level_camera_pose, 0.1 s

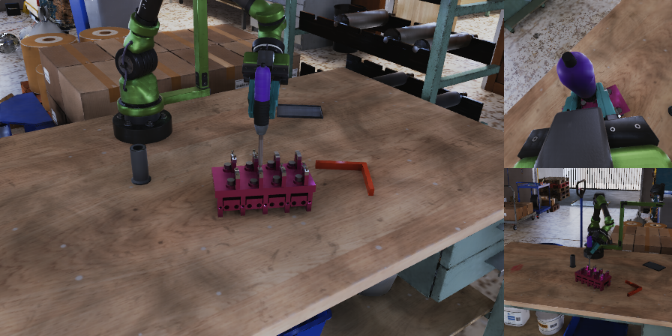R 30 393 931, -8 69 -72, -99 0 12, 31. Camera 631, 1 49 87, 100 -2 0
R507598483492569428401500512031

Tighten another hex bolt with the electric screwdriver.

R507599483492569428401500512000
